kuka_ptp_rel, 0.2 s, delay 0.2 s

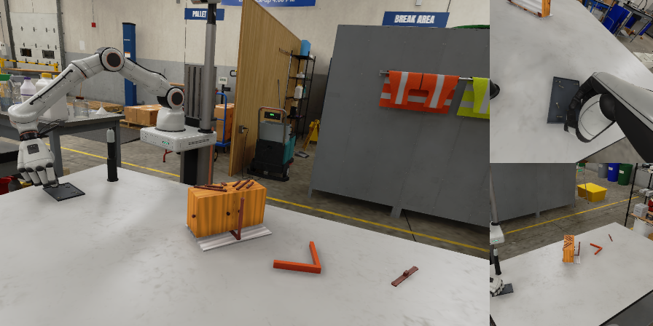R joints 10 57 75 -122 -69 105, 669 17 16, -27 -1 -96, 41 90 -12, 0, tips 24 56 155, 26 77 157, 9 62 101, -14 58 90, -30 56 81. Torso joints 534. Base. Camera 1133 1188 503, -81 -51 -30, -55 83 10

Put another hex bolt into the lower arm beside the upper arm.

PTP_REL {A1 -0.34, A2 -0.45, A3 0.34, A4 -0.06, A5 -0.23, A6 0.09}
